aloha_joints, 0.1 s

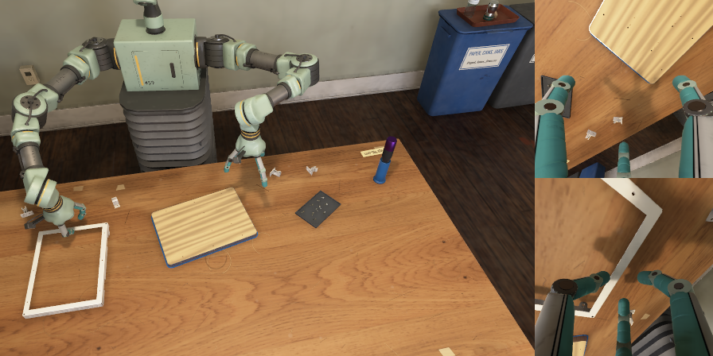R joints 94 26 -119 53 -97 103 -17, 575 -281 62, -28 -3 -96, -95 -12 28, 46, tips 0 -31 147, 27 15 147, -27 15 147. L joints 105 58 -102 107 -116 106 -75, 466 321 174, 0 0 -100, 0 -100 0, 142, tips 0 82 147, 71 -41 147, -71 -41 147. Torso joints 304. Base. Camera 1437 295 1165, -68 6 -73, 7 100 2
[1.832, 1.005, -1.788, 1.873, -2.029, 1.858, -1.310, 1.00, 0.000, 0.082, 0.147, 0.071, -0.041, 0.147, -0.071, -0.041, 0.147, 1.636, 0.448, -2.086, 0.927, -1.701, 1.802, -0.303, 0.32, 0.000, -0.031, 0.147, 0.027, 0.015, 0.147, -0.027, 0.015, 0.147, 0.304, 0.000, 0.000, 0.000]

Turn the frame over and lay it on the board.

[1.832, 1.004, -1.788, 1.872, -2.029, 1.858, -1.310, 1.00, 0.000, 0.082, 0.147, 0.071, -0.041, 0.147, -0.071, -0.041, 0.147, 1.615, 0.447, -2.080, 0.924, -1.704, 1.779, -0.289, 0.33, 0.000, -0.031, 0.147, 0.027, 0.016, 0.147, -0.027, 0.016, 0.147, 0.304, 0.000, 0.000, 0.000]
